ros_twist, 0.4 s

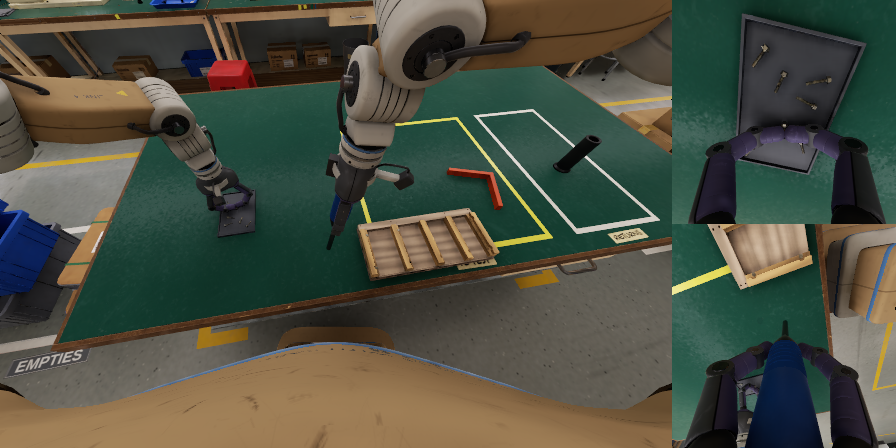R 340 -4 162, -3 18 -98, -98 17 6, 24, tips 0 -20 146, 0 21 147. L 485 282 -1, 3 -6 -100, -42 90 -7, 0, tips 0 8 127, 0 -7 128. Base. Head 0 57. Camera 100 1 514, 54 0 -84, 0 -100 0

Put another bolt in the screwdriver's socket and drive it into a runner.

right_twist: {linear: {x: 0.000, y: 0.000, z: 0.000}, angular: {x: 0.00, y: 0.00, z: 0.00}}
right_gripper: {position: 0.009}
right_thumb: {thumb_x: 0.000, thumb_y: 0.000, thumb_z: 0.000}
right_index: {index_x: 0.000, index_y: 0.000, index_z: -0.002}
left_twist: {linear: {x: 0.001, y: -0.001, z: -0.002}, angular: {x: 0.00, y: 0.00, z: 0.00}}
left_gripper: {position: 0.000}
left_thumb: {thumb_x: 0.000, thumb_y: 0.000, thumb_z: 0.000}
left_index: {index_x: 0.000, index_y: 0.005, index_z: 0.002}
cmd_vel: {linear: {x: 0.000, y: 0.000}, angular: {z: 0.000}}
head: {pan: 0.00, tilt: 0.00}
